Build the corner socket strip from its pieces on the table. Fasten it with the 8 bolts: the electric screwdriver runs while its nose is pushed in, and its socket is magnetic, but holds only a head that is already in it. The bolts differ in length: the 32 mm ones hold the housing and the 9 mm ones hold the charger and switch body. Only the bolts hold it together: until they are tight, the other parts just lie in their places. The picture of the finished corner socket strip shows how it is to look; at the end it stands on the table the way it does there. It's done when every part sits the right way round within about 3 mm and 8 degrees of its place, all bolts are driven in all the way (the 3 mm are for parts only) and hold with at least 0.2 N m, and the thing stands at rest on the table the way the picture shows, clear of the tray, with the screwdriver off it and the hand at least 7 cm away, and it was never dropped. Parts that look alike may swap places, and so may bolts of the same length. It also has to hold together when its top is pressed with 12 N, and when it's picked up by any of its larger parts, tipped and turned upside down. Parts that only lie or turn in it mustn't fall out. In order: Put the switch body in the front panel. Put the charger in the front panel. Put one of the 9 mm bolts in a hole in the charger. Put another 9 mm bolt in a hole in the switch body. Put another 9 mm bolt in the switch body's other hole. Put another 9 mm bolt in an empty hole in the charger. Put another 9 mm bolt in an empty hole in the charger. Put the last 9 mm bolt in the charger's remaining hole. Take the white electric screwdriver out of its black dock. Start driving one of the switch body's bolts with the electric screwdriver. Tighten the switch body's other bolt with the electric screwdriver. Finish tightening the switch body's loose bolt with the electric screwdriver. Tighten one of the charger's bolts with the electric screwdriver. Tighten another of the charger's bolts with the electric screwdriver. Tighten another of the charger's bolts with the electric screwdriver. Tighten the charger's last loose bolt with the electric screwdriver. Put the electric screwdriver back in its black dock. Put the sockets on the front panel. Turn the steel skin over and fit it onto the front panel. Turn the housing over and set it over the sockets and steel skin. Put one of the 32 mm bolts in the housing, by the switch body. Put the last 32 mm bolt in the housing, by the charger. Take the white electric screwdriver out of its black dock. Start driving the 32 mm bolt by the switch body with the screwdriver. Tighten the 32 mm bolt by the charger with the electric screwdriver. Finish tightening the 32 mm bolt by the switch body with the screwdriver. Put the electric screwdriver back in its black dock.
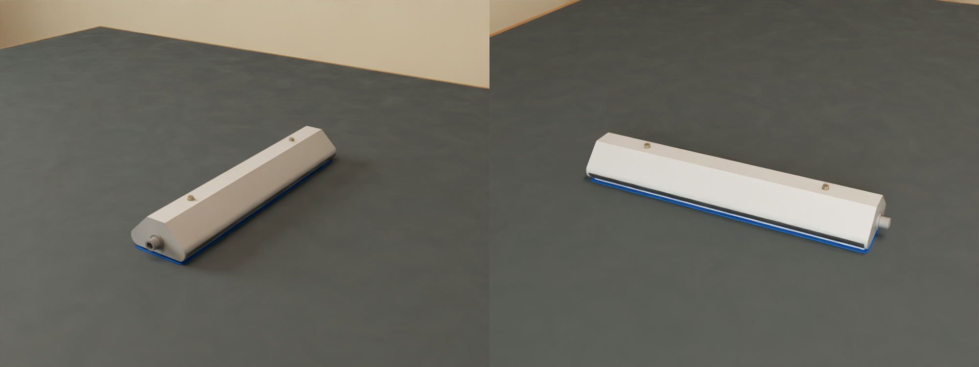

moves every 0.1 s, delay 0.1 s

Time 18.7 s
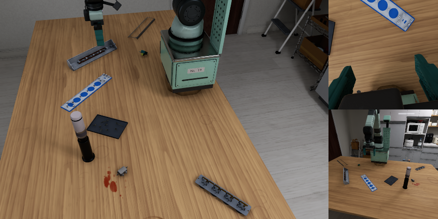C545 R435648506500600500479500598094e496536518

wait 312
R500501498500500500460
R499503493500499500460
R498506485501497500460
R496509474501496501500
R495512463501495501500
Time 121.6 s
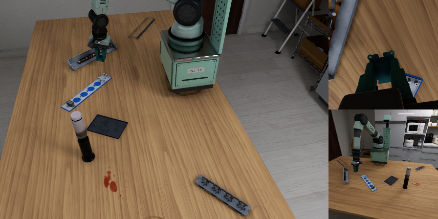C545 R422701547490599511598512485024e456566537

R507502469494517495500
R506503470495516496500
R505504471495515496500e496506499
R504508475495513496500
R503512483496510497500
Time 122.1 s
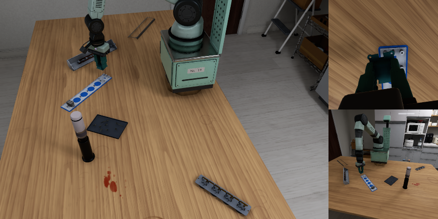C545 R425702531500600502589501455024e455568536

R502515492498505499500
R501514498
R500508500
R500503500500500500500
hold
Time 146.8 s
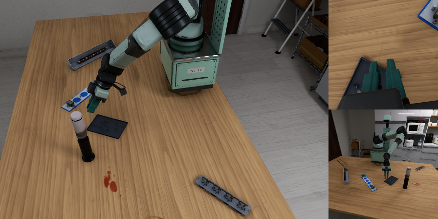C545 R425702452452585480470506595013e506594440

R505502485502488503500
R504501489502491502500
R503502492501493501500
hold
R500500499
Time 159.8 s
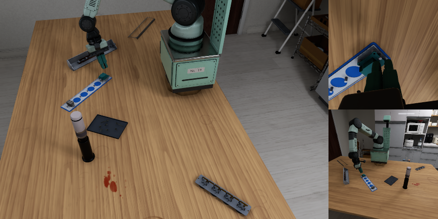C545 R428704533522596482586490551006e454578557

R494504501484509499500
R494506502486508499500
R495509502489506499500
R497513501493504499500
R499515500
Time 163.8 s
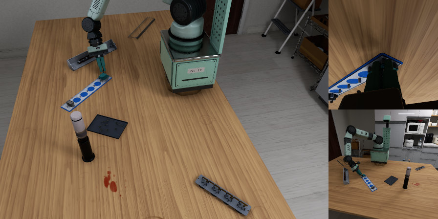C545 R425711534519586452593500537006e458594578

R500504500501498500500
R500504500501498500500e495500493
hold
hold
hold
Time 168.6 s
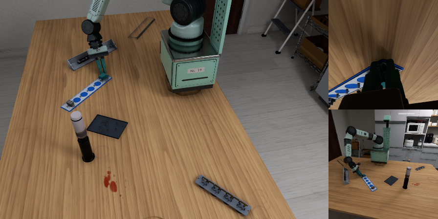C545 R425714534520586453592500539011e456596576

hold
hold
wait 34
R500498500
R499490499
R499483496500498502505
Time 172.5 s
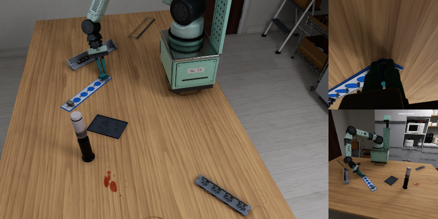C545 R425713534520586453592500539011e456596576

R498484489500493505500
R497489483500489508500
R495492478499486510497
R495493477499485511500
R495494476499484511500
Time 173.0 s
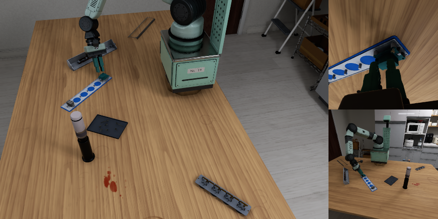C545 R423707526517588456583511555013e457589573

R495494476499484511500
R494494477500485511500
R495494477500485511500
R497494476499485511500
R498495475499485511500
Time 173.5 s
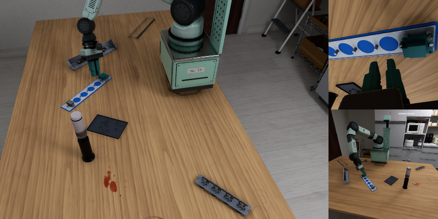C545 R420703514510591460560527576013e455585566

R497497476499485511500
R497498475499484511500
R498497476500484511500
R500496474500485511500e496496487
R501497474499485511500
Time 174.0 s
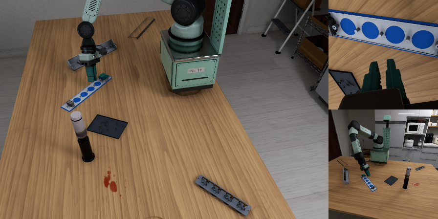C545 R419702500503592461529536588013e452583559

R502499474499485511500
R503500473499484511500
R503500473499484511500
R503499475500485511500
R504499475500485511500
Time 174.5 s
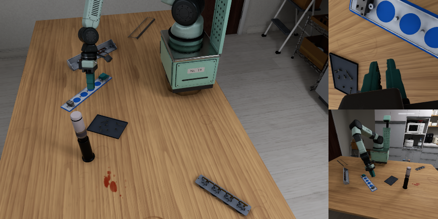C545 R420701486496591459495540591013e450582551

R504499473499485511500
R505498472499484512500
R506498472499484512500
R507499474499485511500
R507499474499485511500
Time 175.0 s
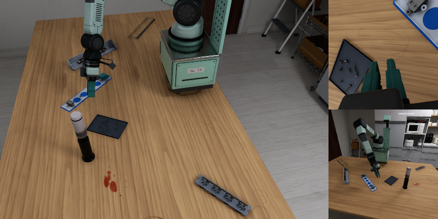C545 R423700471489589456461536584013e448578536

R506498475500485511500
R507499473500485511500
R508500474499485511500
R510501476499484511500
R511502476500484511500
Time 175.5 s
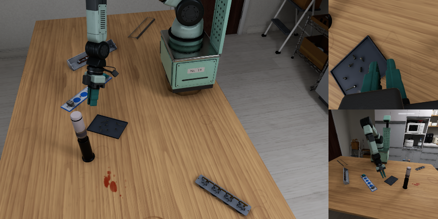C545 R426700458484586451432526568013e449575517

R511504476500485511500
R512505474499485511500
R512504476499485511500
R513503477500486511500
R512502478500487510500
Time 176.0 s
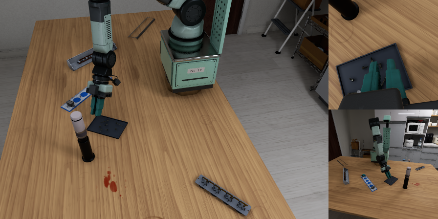C545 R433702444481582446411510545013e453575498

R509501481499489508500
R506501485499492506500
R503502492500495503500
R502501496
hold
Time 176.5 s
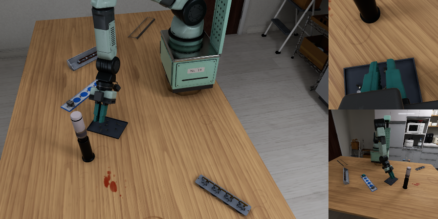C545 R436703437481580442405500531013e457577487

hold
R500500500500500501500
hold
R500500500500500500500
hold
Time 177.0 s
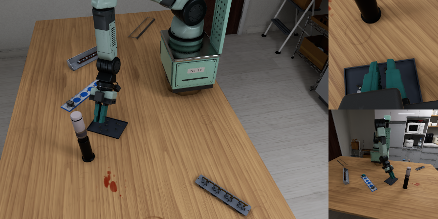C545 R437703436481579442405499531013e458577487

hold
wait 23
R500502500499500500500
R500504499497499501500
R500507499494498502500
R499511499491498502500
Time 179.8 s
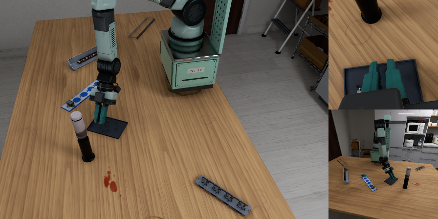C545 R437704436481578440405500530013e457578487

R500513499490498502500
R500512498490498503500
R500511499492498503500
R500512500
R500509501498499500500
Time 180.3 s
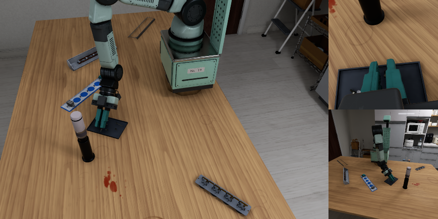C545 R436710436480566428404500526013e449590489

R500505501e499506498
hold
hold
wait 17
R500501500
R501503500500500501500
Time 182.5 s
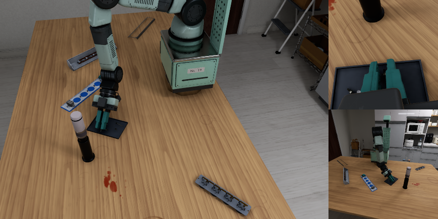C545 R436712436481566427403500526013e449593489

R501504499
hold
hold
R500500500500499500487
hold
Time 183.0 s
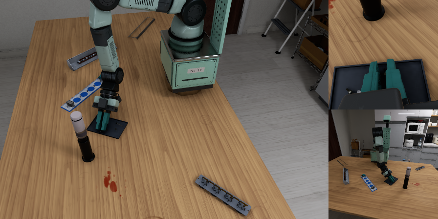C545 R437713436480565427403499526013e448594488

hold
hold
hold
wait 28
R500499500
R501493501
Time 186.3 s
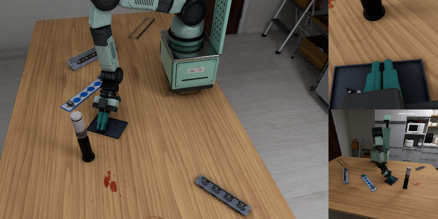C545 R437713436481565427403499525006e448594488

R500486502501500501500
R497486505505498503500
R492489508508495506500
R490494511511493508500
R488497513513492509500
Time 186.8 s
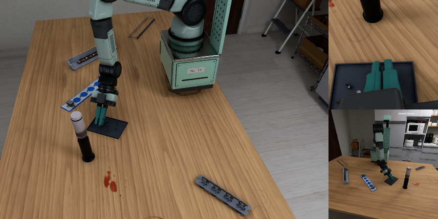C545 R435708438480570432402491520006e452586488

R487498513514491509500
R487498514514491509500
R488499514513492509500
R487499514513492510500
R487499514514491509500
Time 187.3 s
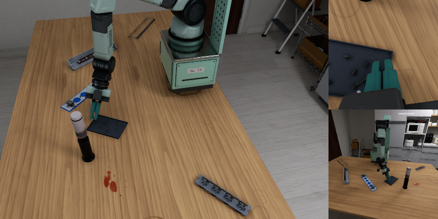C545 R428707446477582447404473500006e458579484

R487499514514491508500
R487499514514491508500
R487499515514491508500
R487499515514491507500
R486499514515490507500
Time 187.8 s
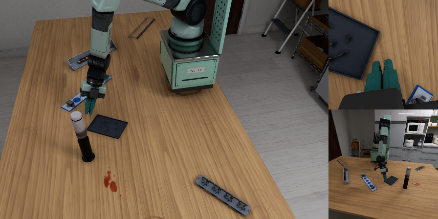C545 R421706454472589465411462475006e463577477

R486500514515490506500
R487500513514490506500
R488499514514490505500
R488498513515490505500
R488499512515490504500
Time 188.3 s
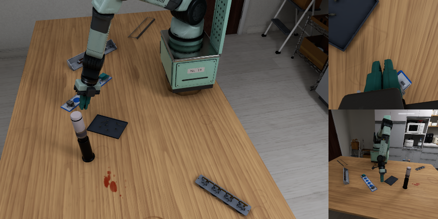C545 R414706462467593484422464449006e467577473

R489500512514490503500
R488500512514489503500
R488501511515489503500
R489501509515490502500
R489500509515490501500
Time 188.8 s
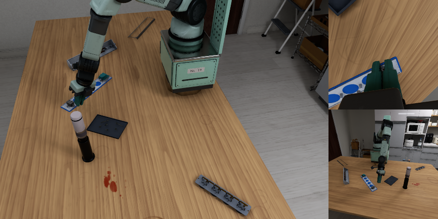C545 R408706468463593503437477426006e467578472

R490500508514489501500
R490501508514489500500
R491504507513490500500
R493508506511492500500
R496512503507495501500
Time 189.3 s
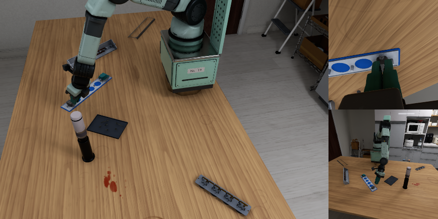C545 R403707472461590519453498412006e462582476

R497514501
R499510500
hold
R500500500
hold
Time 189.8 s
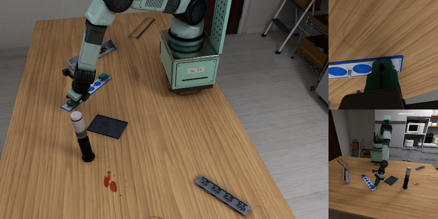C545 R402712472459589522455501411006e461587472

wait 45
R500501500
R501504501
R501505502499499499500
R500503502
hold
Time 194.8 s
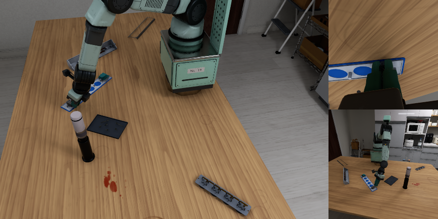C545 R402713473460589521456501410006e461588472

hold
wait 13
R500500500501501500500
R500500500502503499500
R500500499501503498500
hold
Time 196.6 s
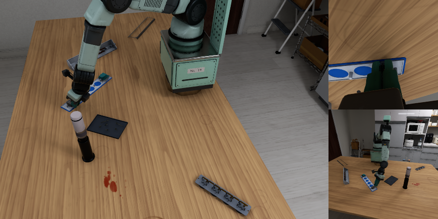C545 R402713473462589523453503412006e460588473

R500500500500501500500
hold
hold
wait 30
R500501500
R500503500
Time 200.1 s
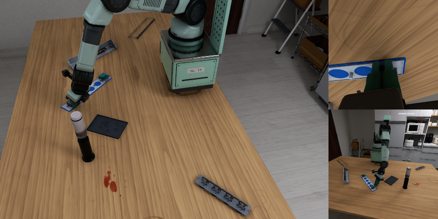C545 R402713473462590523452503412006e459588474

R499504500
R499504500
R499503500
hold
hold
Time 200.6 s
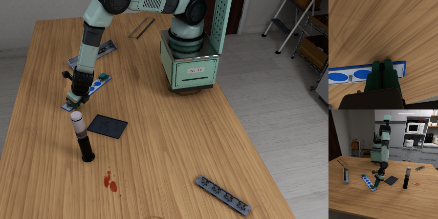C545 R402715473462590523452503412006e458590474

hold
hold
hold
hold
hold
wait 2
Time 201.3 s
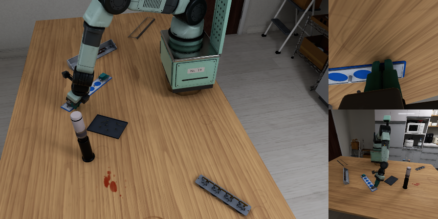C545 R402715473462590523452503412006e458590474

hold
hold
hold
hold
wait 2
R500501501
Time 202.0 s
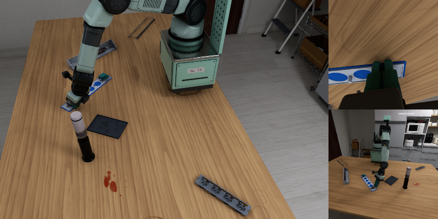C545 R402715473462590523452503412006e458590474

hold
R500501500
R499501500
R499501500500500500514
R499501500500500500505
hold
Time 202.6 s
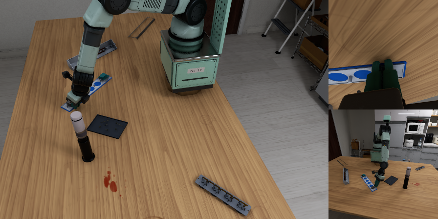C545 R402715473462590524452503412006e458590474

hold
hold
hold
hold
hold
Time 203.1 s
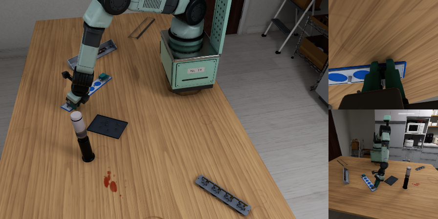C545 R402715473462590524452503412011e458590474

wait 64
R501496500
R501488500
R506485496498502497505
R513487490494504493500
R521491485491505490500
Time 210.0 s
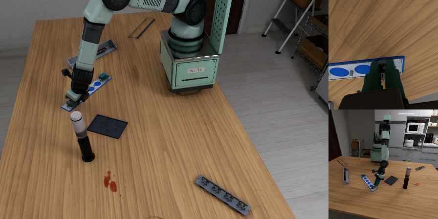C545 R403711472464590523452503413011e458586476

R525494481489505488497
R525496478488506487500
R525497479488507486500
R526496479487507486500
R527496481487506486500
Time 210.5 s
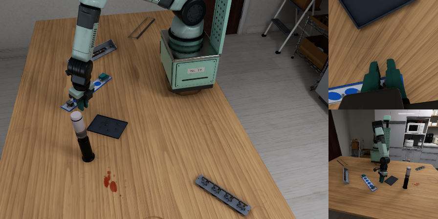C545 R415708462486599507442497418013e452581492

R528496482488506486500
R527496484488506487500
R527496484487507486500
R527496484487507486500
R527497484488506486500
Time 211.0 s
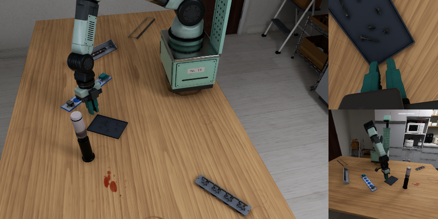C545 R430705452509598484432495427013e446584508

R527497483488506487500
R526498484488506487500
R526499485488507487500
R524500487488506487500
R522500488489505488500
